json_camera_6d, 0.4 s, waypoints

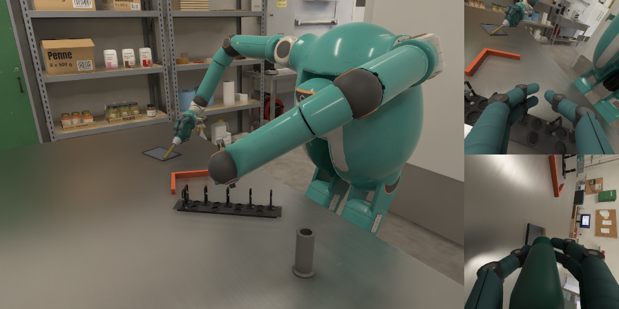R -221 -75 1427, -31 72 -62, -17 -68 -71, 26, tips 0 -23 145, 12 21 146, -12 21 145. L 2 56 952, 8 12 99, 97 -25 -5, 8, tips 0 13 146, 12 -12 147, -12 -12 147. Base. Camera 1259, -2 -93 -36
{"right": {"position": [-0.221, -0.075, 1.427], "rotation": [0.935, 0.114, -0.336, -0.172, -0.683, -0.710], "gripper": 0.026, "thumb": [0.000, -0.023, 0.145], "index": [0.012, 0.021, 0.146], "middle": [-0.012, 0.021, 0.145]}, "left": {"position": [0.002, 0.056, 0.952], "rotation": [-0.240, -0.961, 0.135, 0.968, -0.248, -0.046], "gripper": 0.008, "thumb": [0.000, 0.013, 0.146], "index": [0.012, -0.012, 0.147], "middle": [-0.012, -0.012, 0.147]}, "base": [0.000, 0.000, 0.000]}

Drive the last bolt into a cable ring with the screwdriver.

{"right": {"position": [-0.223, -0.074, 1.426], "rotation": [0.946, 0.286, -0.149, 0.069, -0.631, -0.773], "gripper": 0.012, "thumb": [0.000, 0.006, 0.132], "index": [0.012, 0.001, 0.139], "middle": [-0.012, 0.000, 0.137]}, "left": {"position": [0.002, 0.056, 0.952], "rotation": [-0.240, -0.961, 0.135, 0.968, -0.248, -0.046], "gripper": 0.008, "thumb": [0.000, 0.013, 0.146], "index": [0.012, -0.012, 0.147], "middle": [-0.012, -0.012, 0.147]}, "base": [0.000, 0.000, 0.000]}
